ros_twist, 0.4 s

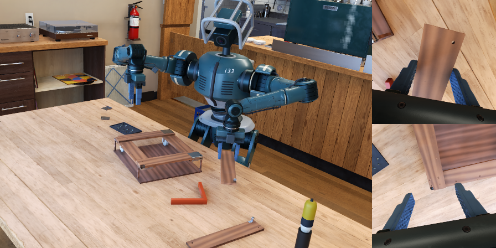R 467 -228 251, 0 0 -100, 56 83 0, 69. L 440 215 96, 0 1 -100, -39 92 1, 56. Base. Camera 1882 700 803, -84 -40 -36, -46 89 8

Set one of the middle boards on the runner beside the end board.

right_twist: {linear: {x: 0.000, y: 0.000, z: 0.000}, angular: {x: 0.00, y: 0.00, z: 0.00}}
right_gripper: {position: 0.069}
left_twist: {linear: {x: -0.061, y: -0.203, z: 0.025}, angular: {x: 0.00, y: 0.00, z: -0.65}}
left_gripper: {position: 0.046}
cmd_vel: {linear: {x: 0.000, y: 0.000}, angular: {z: 0.000}}
